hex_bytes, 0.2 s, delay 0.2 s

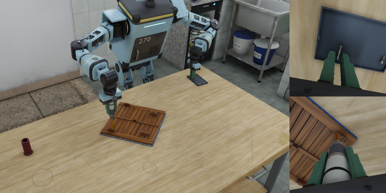R -158 972 1255, 2 100 -1, -82 1 -57, 31. L 389 1115 1890, 0 100 0, 45 0 -89, 12. Base. Camera 1143, 1 57 82, 100 -3 0

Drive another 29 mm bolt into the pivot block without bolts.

8177F680D800800800FCB800800800800800800E48800800800
